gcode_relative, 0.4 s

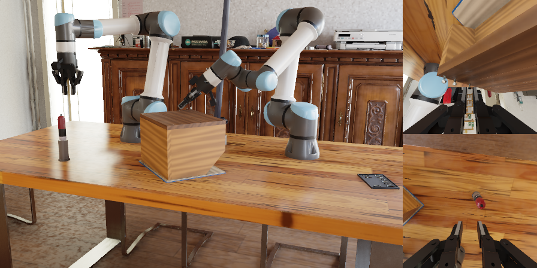R 480 -482 302, 0 0 -100, 11 -99 0, 27. L 275 -57 238, 9 -72 -68, 99 12 0, 10. Camera 1868 602 491, -92 -33 -22, -34 94 0

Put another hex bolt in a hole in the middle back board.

T1 G91 G1 X0.0 Y-0.1 Z0.0
T2 G91 G1 X5.1 Y17.0 Z53.1 A1.9 B0.2 C0.5 S10.1
